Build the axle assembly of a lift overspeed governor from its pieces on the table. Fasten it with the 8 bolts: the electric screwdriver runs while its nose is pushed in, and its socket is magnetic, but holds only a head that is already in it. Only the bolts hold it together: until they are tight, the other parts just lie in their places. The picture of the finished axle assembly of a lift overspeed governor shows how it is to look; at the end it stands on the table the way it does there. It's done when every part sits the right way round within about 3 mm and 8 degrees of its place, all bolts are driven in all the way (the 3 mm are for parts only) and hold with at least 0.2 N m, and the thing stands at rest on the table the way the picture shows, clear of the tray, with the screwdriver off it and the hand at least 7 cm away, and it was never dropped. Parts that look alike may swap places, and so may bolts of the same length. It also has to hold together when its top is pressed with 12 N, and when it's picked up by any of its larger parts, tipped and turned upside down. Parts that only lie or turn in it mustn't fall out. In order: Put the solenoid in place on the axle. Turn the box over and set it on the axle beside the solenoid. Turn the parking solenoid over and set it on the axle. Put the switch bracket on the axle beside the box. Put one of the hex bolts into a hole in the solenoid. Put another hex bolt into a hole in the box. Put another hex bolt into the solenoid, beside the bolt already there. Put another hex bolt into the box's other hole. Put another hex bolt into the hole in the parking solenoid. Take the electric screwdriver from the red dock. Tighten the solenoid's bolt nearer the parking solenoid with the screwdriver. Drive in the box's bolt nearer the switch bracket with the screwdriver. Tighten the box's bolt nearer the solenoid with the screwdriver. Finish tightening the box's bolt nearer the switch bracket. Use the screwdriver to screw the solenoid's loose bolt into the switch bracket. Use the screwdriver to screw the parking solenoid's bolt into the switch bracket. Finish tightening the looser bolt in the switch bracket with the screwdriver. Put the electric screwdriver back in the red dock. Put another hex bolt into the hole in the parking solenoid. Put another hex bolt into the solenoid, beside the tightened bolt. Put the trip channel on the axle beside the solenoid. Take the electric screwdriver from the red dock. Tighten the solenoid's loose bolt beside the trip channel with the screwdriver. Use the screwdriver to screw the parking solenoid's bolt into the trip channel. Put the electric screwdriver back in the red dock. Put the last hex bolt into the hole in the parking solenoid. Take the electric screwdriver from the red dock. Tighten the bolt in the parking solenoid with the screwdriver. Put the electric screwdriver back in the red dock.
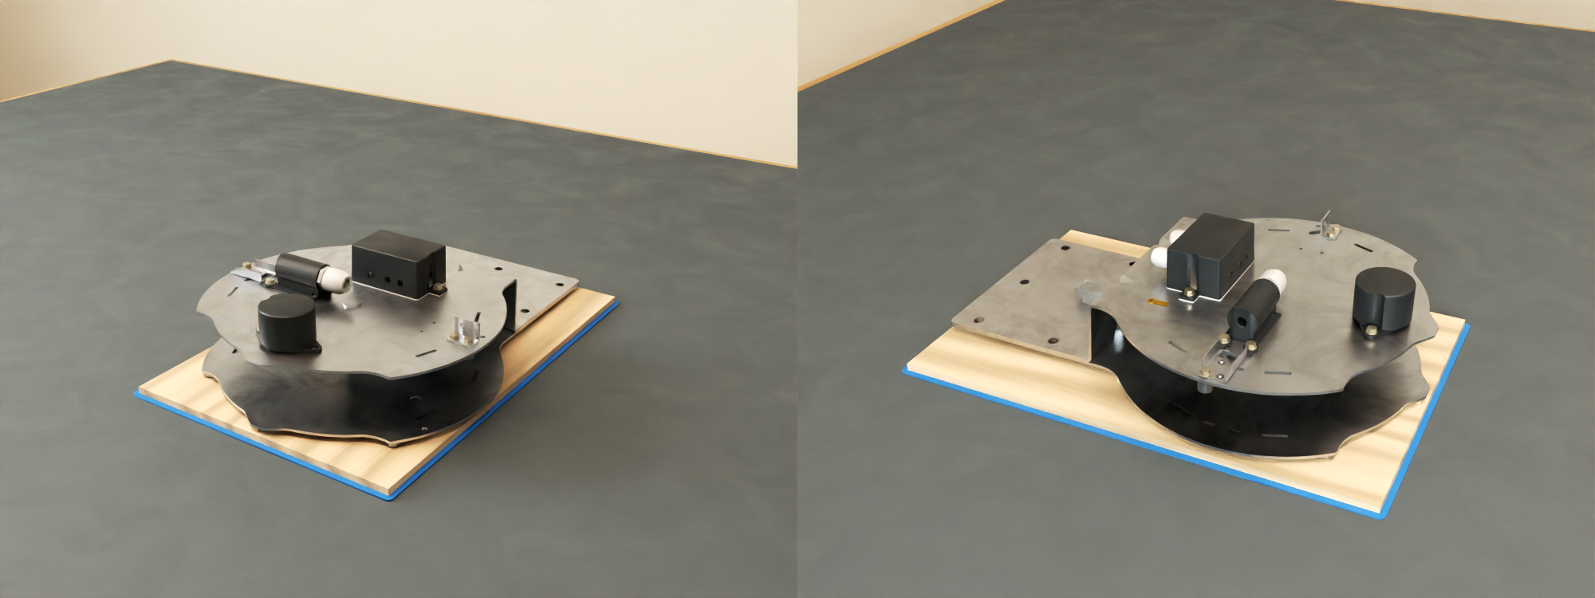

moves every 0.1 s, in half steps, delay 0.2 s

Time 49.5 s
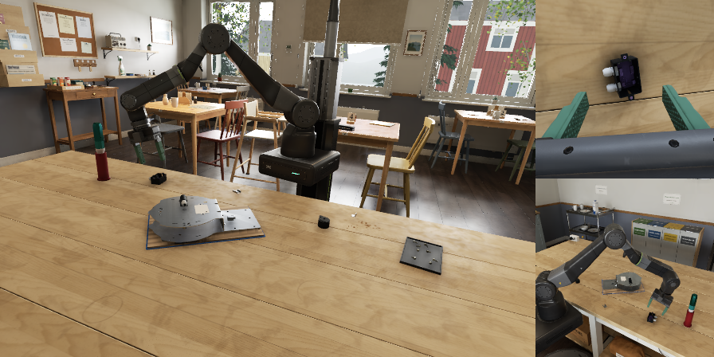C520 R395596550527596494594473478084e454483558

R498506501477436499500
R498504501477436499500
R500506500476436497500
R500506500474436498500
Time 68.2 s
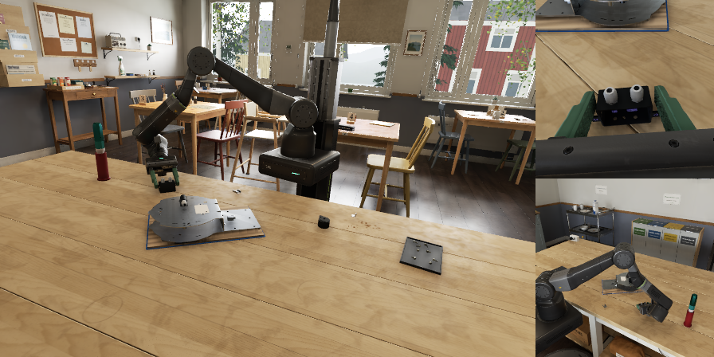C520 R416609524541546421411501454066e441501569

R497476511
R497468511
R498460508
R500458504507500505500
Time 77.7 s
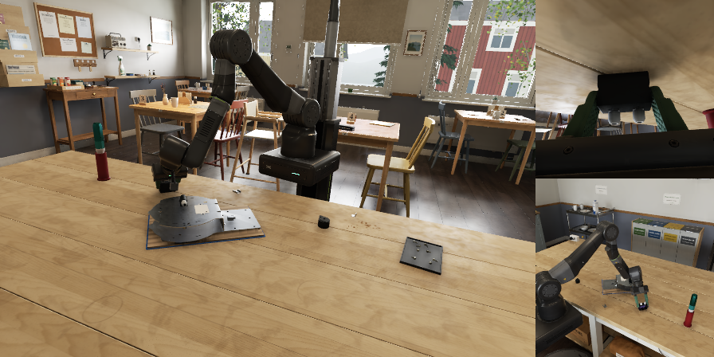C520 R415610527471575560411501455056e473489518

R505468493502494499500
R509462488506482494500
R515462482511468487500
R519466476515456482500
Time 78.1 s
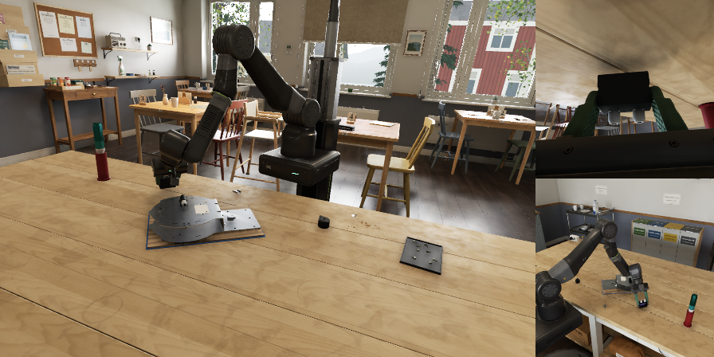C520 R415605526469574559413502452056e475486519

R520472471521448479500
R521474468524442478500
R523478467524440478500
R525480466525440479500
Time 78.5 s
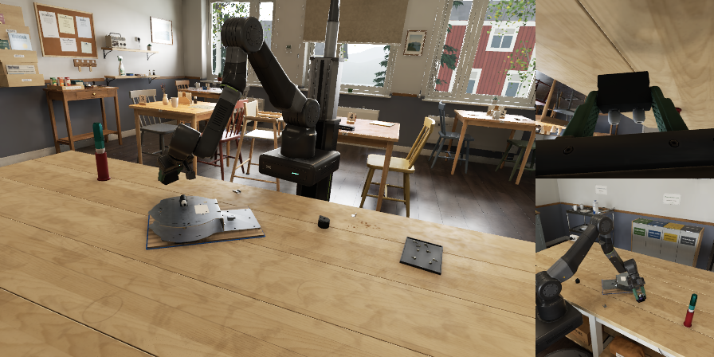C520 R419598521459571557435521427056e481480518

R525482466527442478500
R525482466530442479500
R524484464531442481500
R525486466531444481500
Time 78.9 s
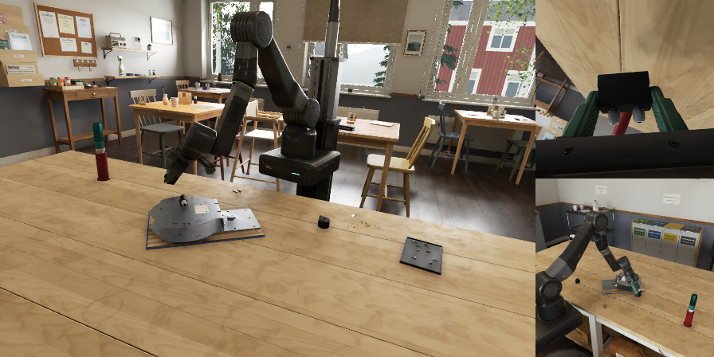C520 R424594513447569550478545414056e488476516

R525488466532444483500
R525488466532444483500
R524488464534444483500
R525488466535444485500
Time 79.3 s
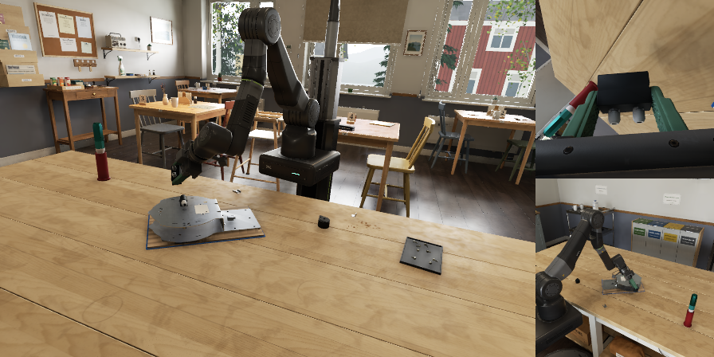C520 R429592505437566541520565427056e494474515

R525490466536444487500
R523490467536446487500
R522490465537446489500
R525492466537446489500
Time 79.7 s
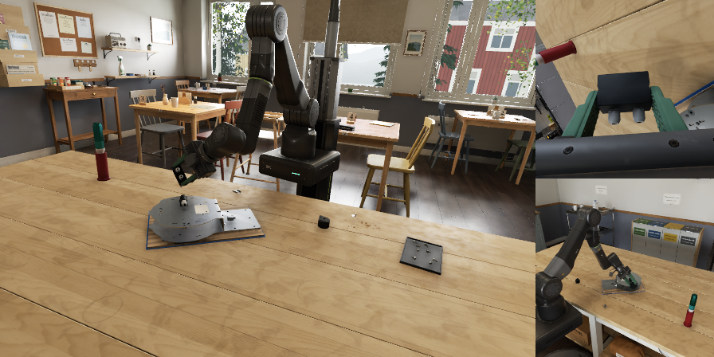C520 R434589497429563530552576462056e499472514

R526496465538446490500
R526496465539446492500
R526496465539446492500
R526494465540446494500
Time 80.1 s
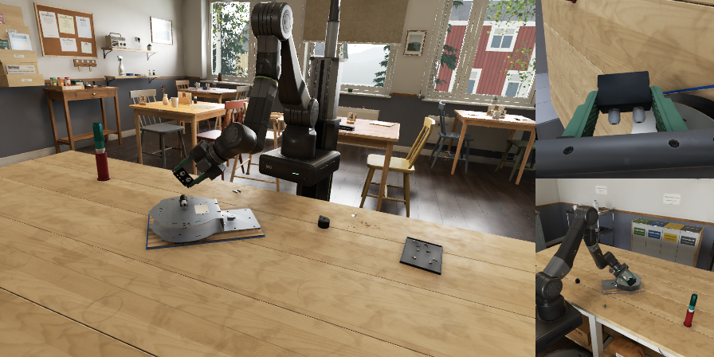C520 R439588489424562519564576509056e503470514

R526496465539446497500
R528498464539446497500
R528500464540446498500
R526500465541444500500
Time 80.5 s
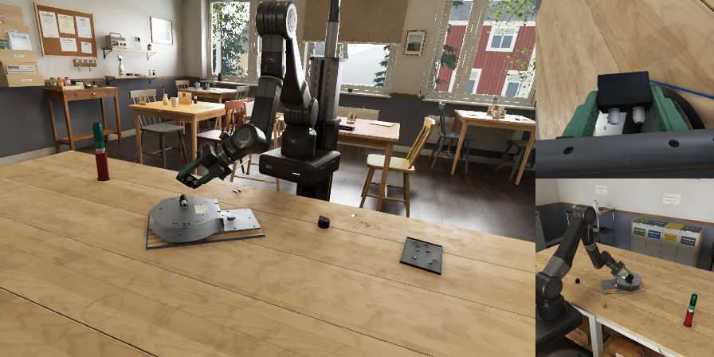C520 R445588481421561506554564555056e506469513

R526502465541444500500
R527502467539446501500
R527504467540446503500
R527506467541446505500
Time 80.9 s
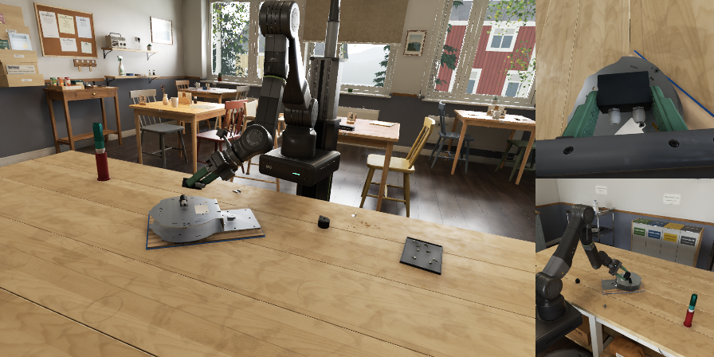C520 R451588473422562493524540588056e508469513

R526508468538448507500
R523512471533452507500
R518518479528464505500
R513522486518478504500
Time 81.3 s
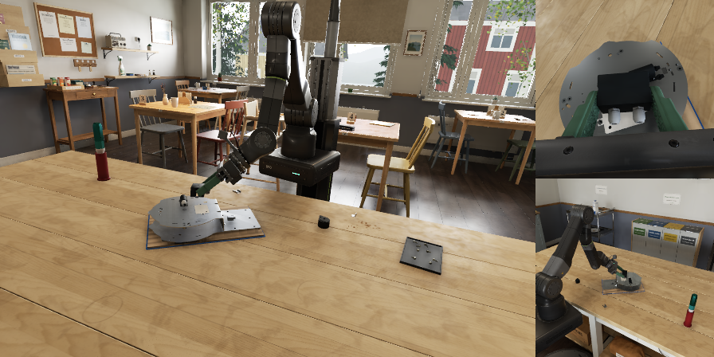C520 R457590466424562481485512598056e510469512

R510524492508488502500
R505520497
R501516502
R499512503499500498500
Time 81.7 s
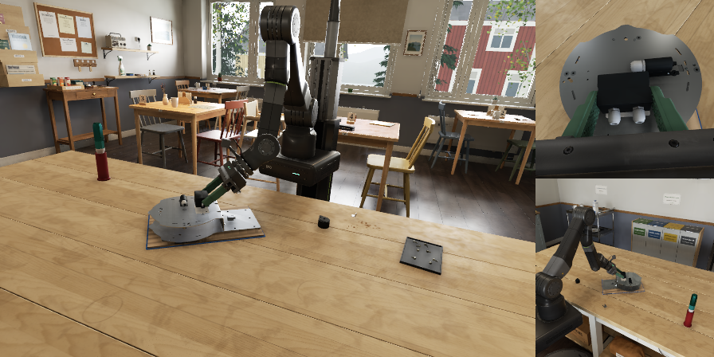C520 R459595463426563477470500595056e509473509

hold
hold
R501500502
hold
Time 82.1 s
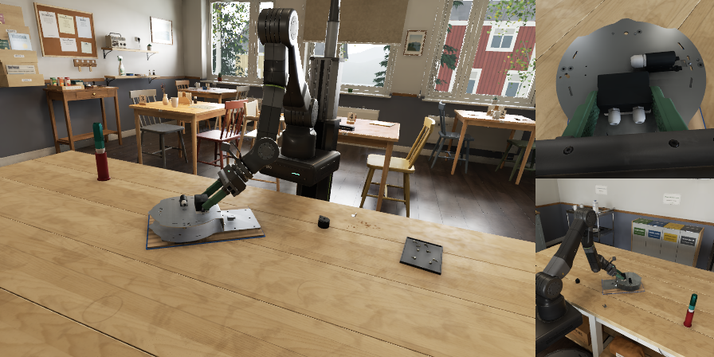C520 R459597463426563477470500595056e508475507

hold
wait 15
R499502503
R499506503
R499508503
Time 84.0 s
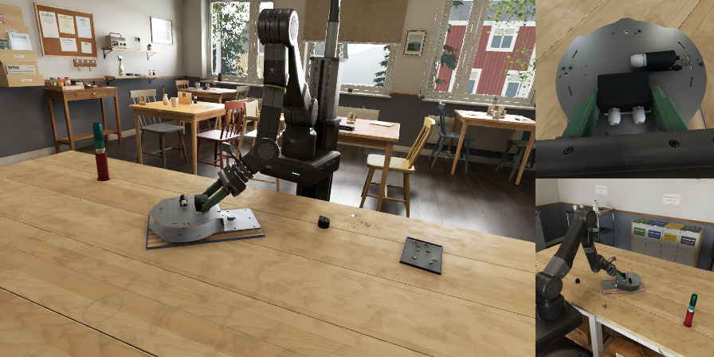C520 R459597463426563477470500595056e508475507

R499506503
R499504503501500497500
hold
R501500502500500500500
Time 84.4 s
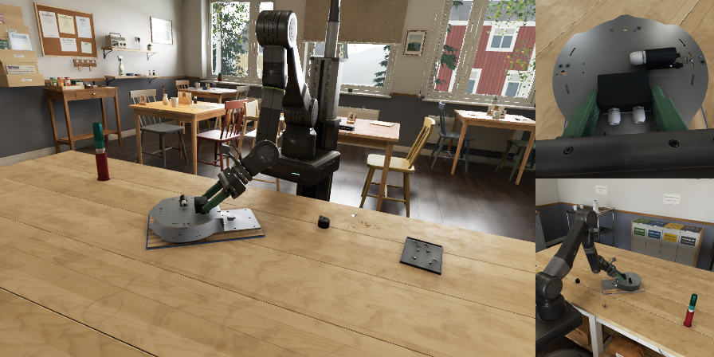C520 R459599463426564477470500595056e507476506

hold
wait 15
R501500502500500500514
R501500502500500500507
hold
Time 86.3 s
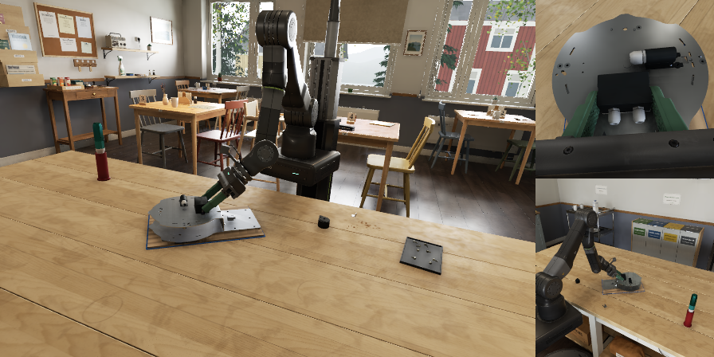C520 R459599463427564477470500595056e507476506

hold
hold
hold
hold
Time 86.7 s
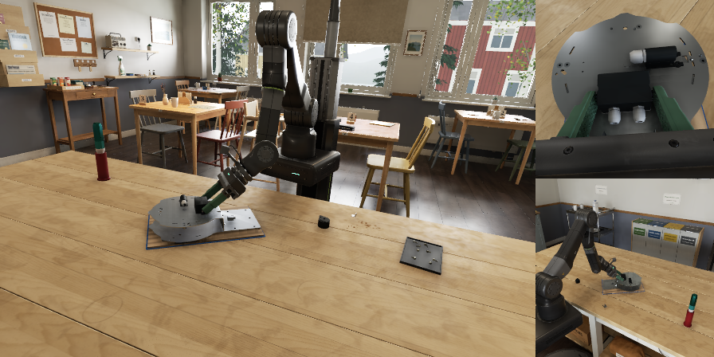C520 R459599463427564477470500595063e507476506

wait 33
R502496504
R506492503
R509484504
R510476506
R515468506
R521464505
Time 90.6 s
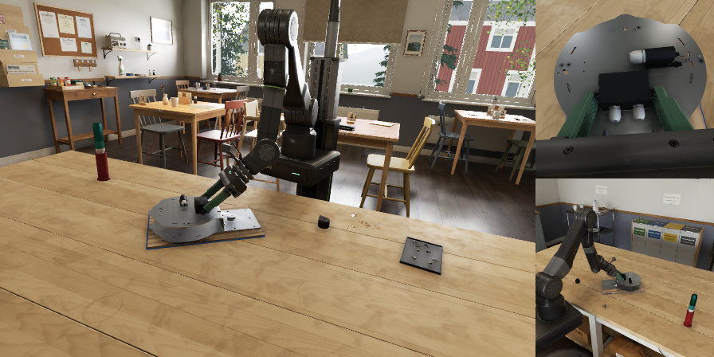C520 R460598463427564477470500595063e508475507

R530470501506496494500
R539478501512490489503
R551490502520484482500
R560500501526482477481
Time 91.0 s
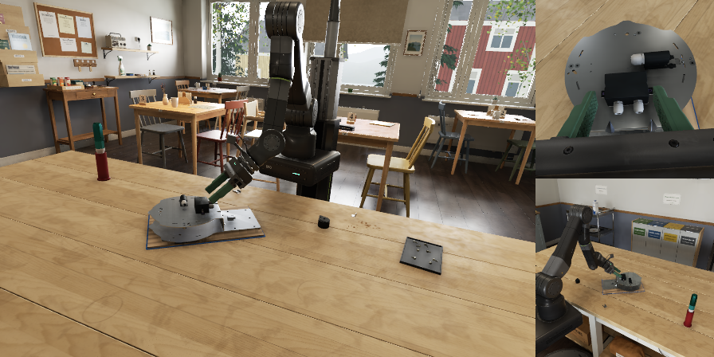C520 R464591464428565477469499595063e513469511

R566506500527480474500
R566508500526480477500
R563510502522482479500
R561512503522484479500
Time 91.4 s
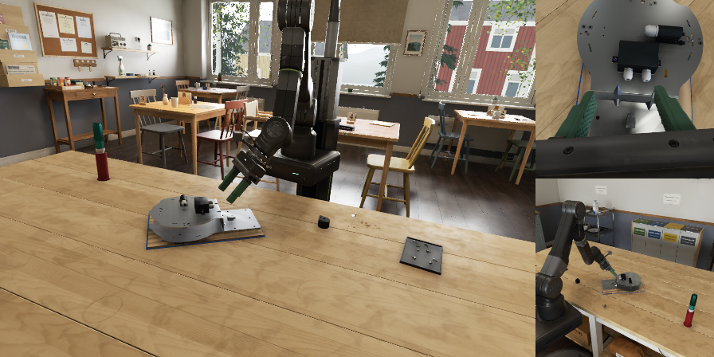C520 R477591464442579481456489589066e521463514

R559510504523484480500
R561510503523484480500
R569510505526482477500
R576512506528480473500
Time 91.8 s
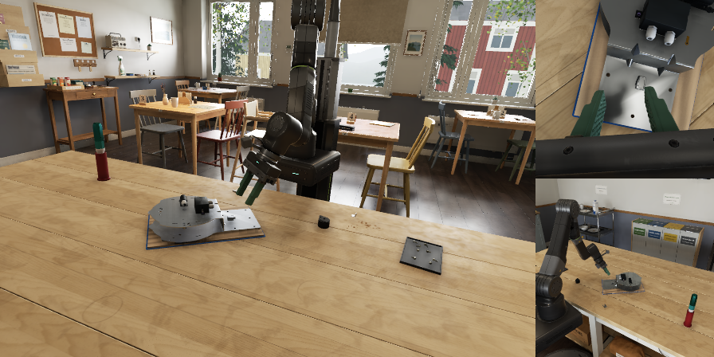C520 R490593464457590489443482580044e530462514

R584512507532478471500
R591512507535474467500
R600512507538472465500
R602512508539472463500
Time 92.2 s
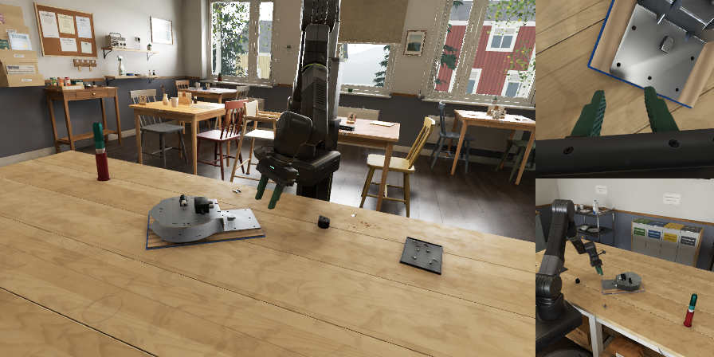C520 R506596464475597504428479566044e537464512

R605514508539470463500
R602512508541470462500
R594512510540472464500
R580516513536474466500
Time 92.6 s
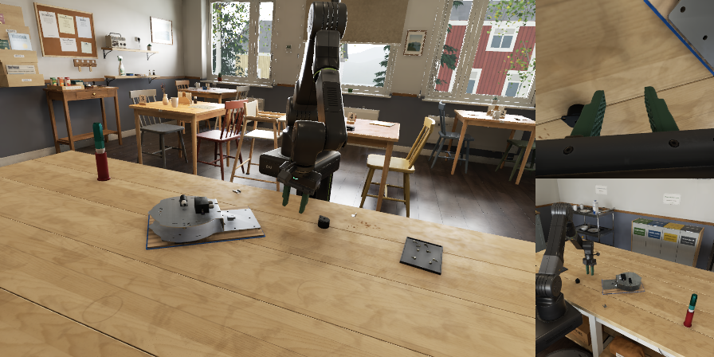C520 R528599465497596528411485544044e543470505

R562520514528480473500
R546524513518488483500
R526526513510494492500
R512524514
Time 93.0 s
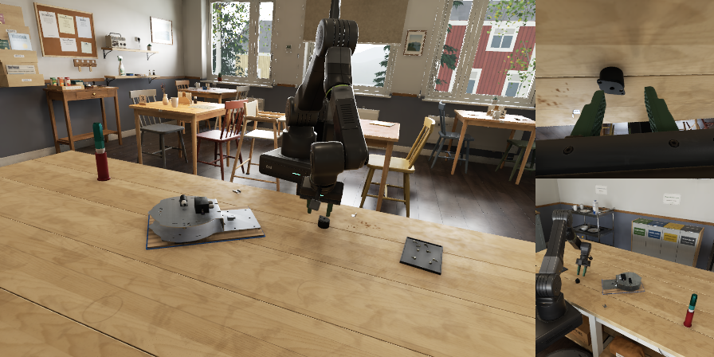C520 R546603467511585552403498523044e549482496

R503518510
R502512508
R500506504
R499502503
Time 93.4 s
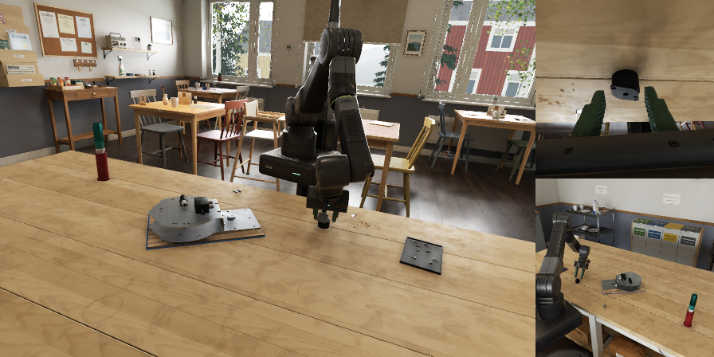C520 R550608469512582556402501521044e551486493

hold
hold
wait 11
R500502504
R499506507
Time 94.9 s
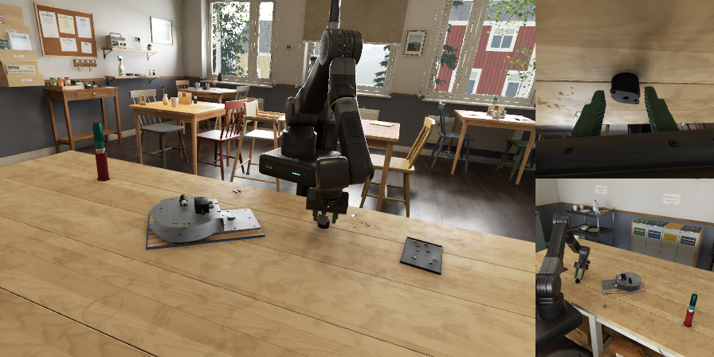C520 R550609469513582556402501521044e551487493

R500514512
R501518515501500502500
R501518513
R500512509
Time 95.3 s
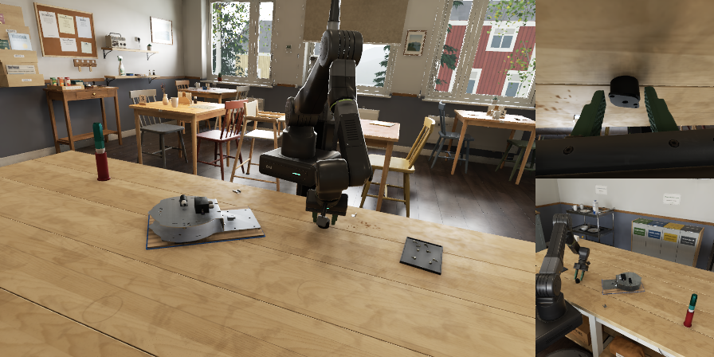C520 R550611471512582556402501521044e551488493

R499506507
hold
hold
R499498503500500500460
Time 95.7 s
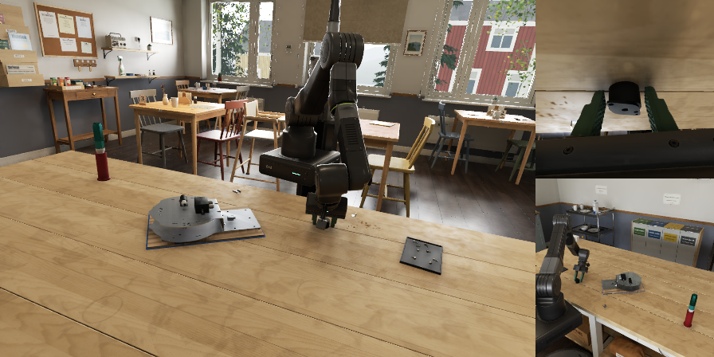C520 R551614472512582557402500521044e552489492

R499498503500500500460
R499498503500500500460
R500498500499500498464
hold
hold
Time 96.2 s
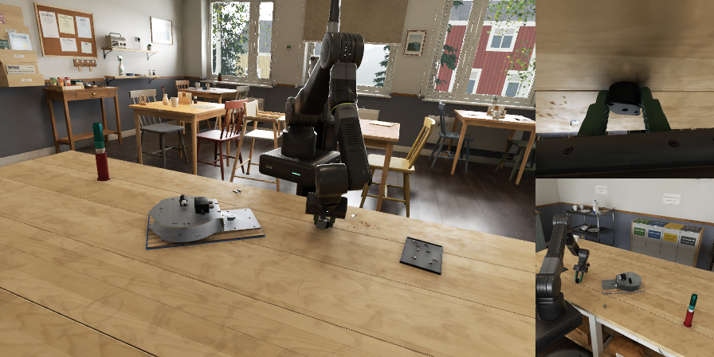C520 R551614472512582557402500521034e552489492

hold
hold
R499500503
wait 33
R499498503
R499494503
R499488503
R499480503
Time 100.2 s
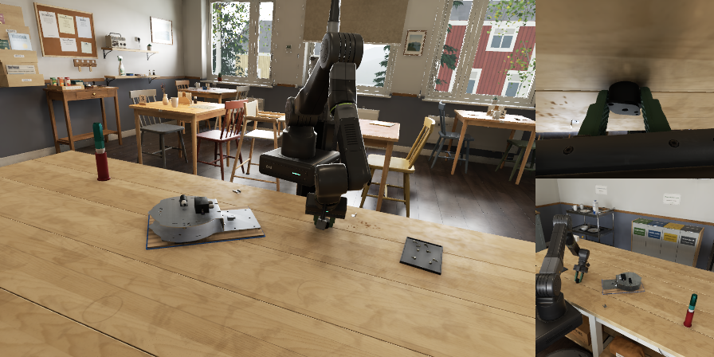C520 R551614472512582556402501521034e552489492

R496476502499500503500
R491474500495506512500
R487478498489514522500
R480484497484524534500
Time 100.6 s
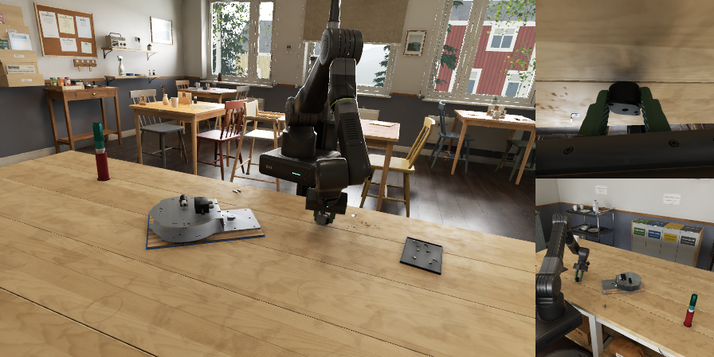C520 R550610472511582556402499521034e551487493

R473490497478530544500
R469494497475532550500
R467498498473534551500
R466498496474534553500
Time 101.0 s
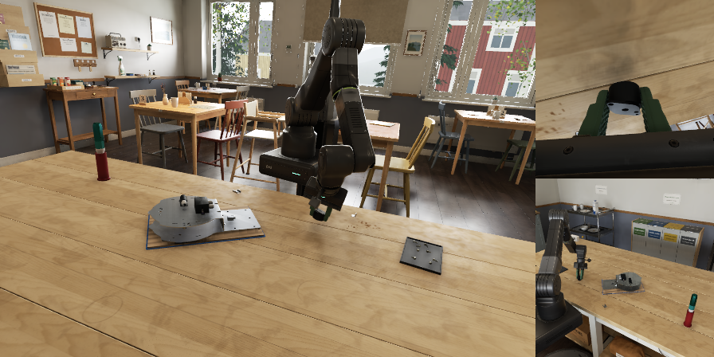C520 R545607471497590544411477541034e553480499

R466498496474534553500
R464498497474534553500
R465498499474536553500
R463496500474536553500
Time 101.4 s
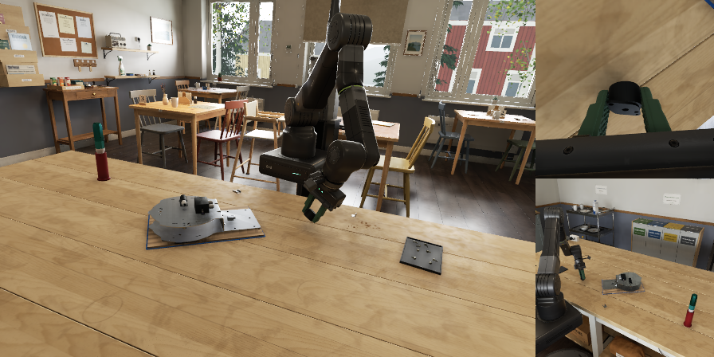C520 R538607470471591530439458567034e558476502

R464494501474534553500
R464494501476534552500
R467494502475536550500
R470496503475534550500
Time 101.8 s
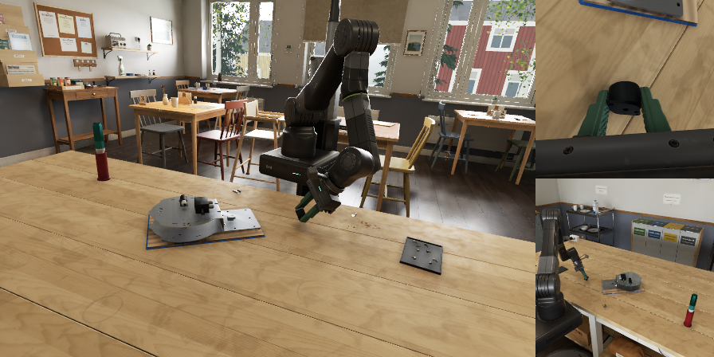C520 R530606469444579525476456586034e563479501

R472498504478530547500
R477504504482526537500
R483510502486520528500
R489514504493510516500
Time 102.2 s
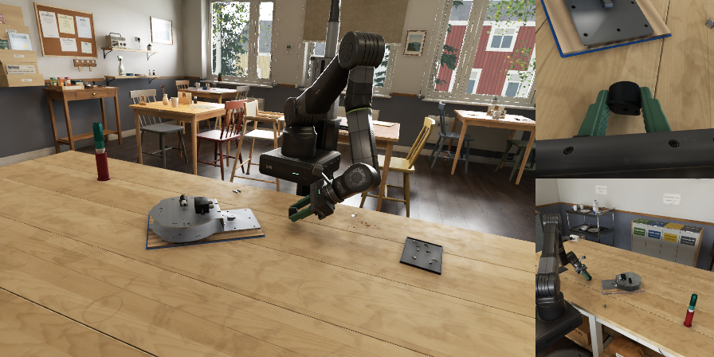C520 R524606469426561529511470595034e567488496

R495514503
R497512504498500501500
R498508501
R499504503500500500500
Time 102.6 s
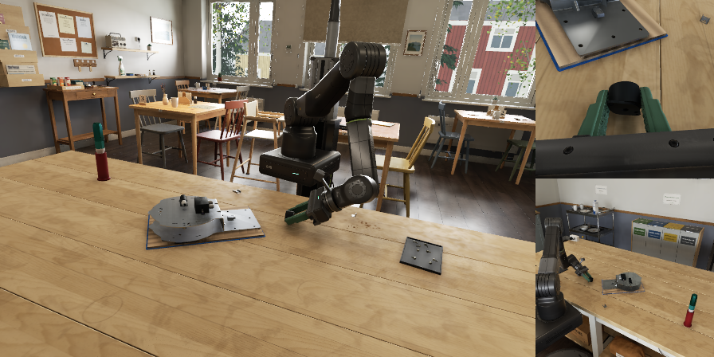C520 R522609470422555531521476595034e567494492

hold
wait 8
R500500500
R501502502502500499500
R499506503
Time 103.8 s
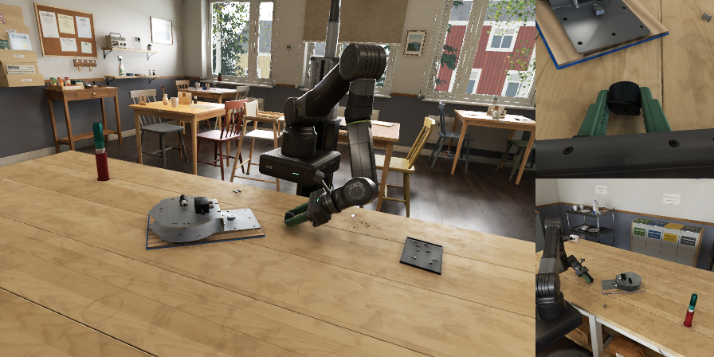C520 R522610470422555531521476595034e568496492

R499506503501500497500
R499506503
R499504503
hold
